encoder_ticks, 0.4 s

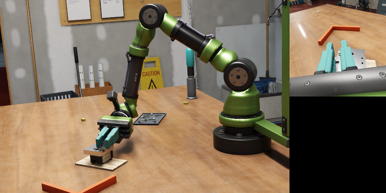R joints 34 50 2 116 56 96 -18, 413 -9 67, 51 84 -16, 86 -51 6, 16. Camera 561 1185 455, -22 -95 -22, -97 24 -7
2433,2613,2067,3367,2685,3145,1843,16

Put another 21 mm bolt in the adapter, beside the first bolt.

2469,2500,2026,3412,2650,3107,1795,16
